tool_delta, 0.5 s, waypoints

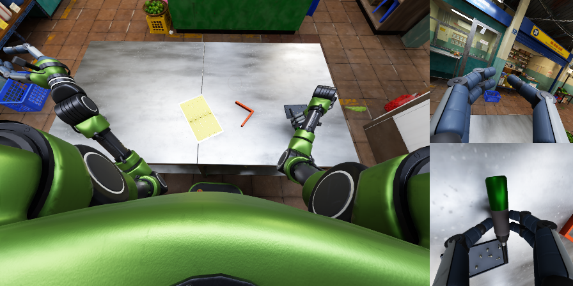R 471 767 413, -31 95 -9, -95 -31 -4, 23, tips 0 -21 145, 12 19 146, -12 19 146. L -587 310 379, -93 -22 29, 35 -28 90, 19, tips 0 19 145, 12 -18 146, -12 -17 146. Base. Camera 1577, 0 93 36, 100 0 0

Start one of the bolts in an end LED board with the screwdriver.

R493486468531530480485t500520492i500484494m500483493 L500500500500500500501t500500500i500499500m500500500 B500500500
